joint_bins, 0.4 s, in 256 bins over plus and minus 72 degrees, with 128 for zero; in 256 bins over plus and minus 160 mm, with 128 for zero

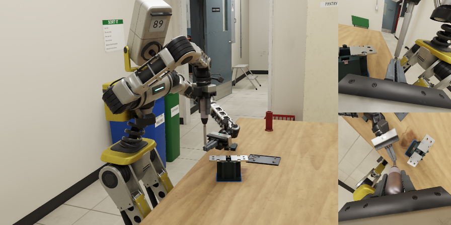R joints 127 -10 -101 97 -54 71 36, 265 125 273, -1 0 -100, 87 -49 0, 35. L joints 26 62 -63 101 -34 69 -113, 267 134 95, -33 -93 -15, -94 33 0, 3. Torso joints 400. Base. Camera 789 -1313 667, -42 87 -25, 90 42 -6

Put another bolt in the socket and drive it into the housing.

127 127 127 128 127 126 129 50 128 128 128 128 128 128 128 0 128 128 128 128
